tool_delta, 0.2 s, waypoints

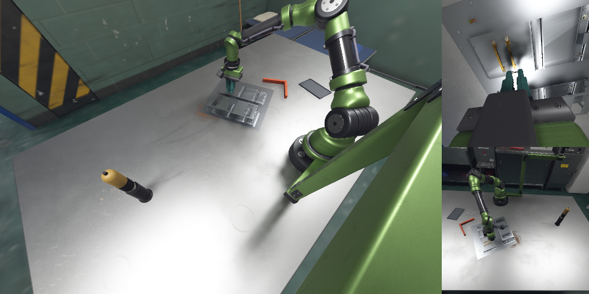R 50 494 653, 1 100 0, 90 -1 -44, 11. Camera 531, 0 85 52, 100 0 0

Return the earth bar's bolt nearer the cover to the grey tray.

R501503493501500500497
